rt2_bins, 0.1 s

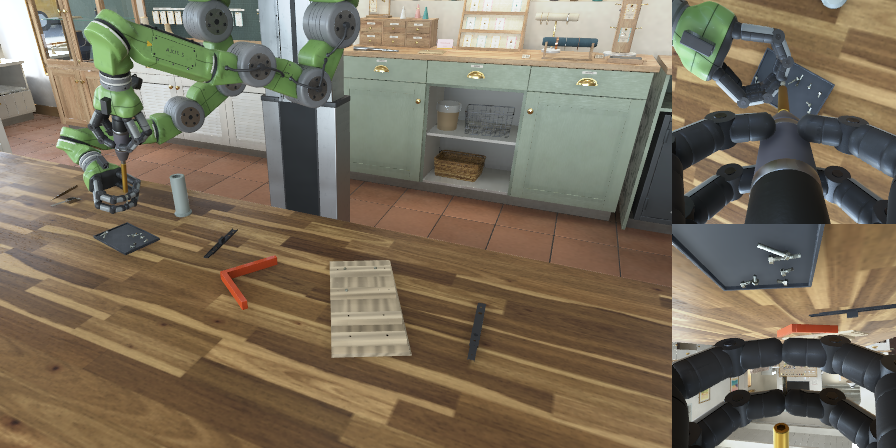R 517 -169 88, 23 85 -48, -97 26 0, 0, tips 18 -7 129, 18 6 129, -18 7 129, -18 -7 129. L 538 -116 256, -11 -30 -95, -25 93 -26, 12, tips 18 15 130, 18 -13 130, -18 -11 131, -18 11 130. Base. Camera 1277 779 589, -80 -39 -46, -43 90 -1

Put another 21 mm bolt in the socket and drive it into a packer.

0 129 128 130 128 128 128 255 128 128 128 128 128 128 128 128 128 128 128 128 128 128 128 128 128 128 255 128 128 128 128 128 128 128 128 128 128 128 128 128 128 128
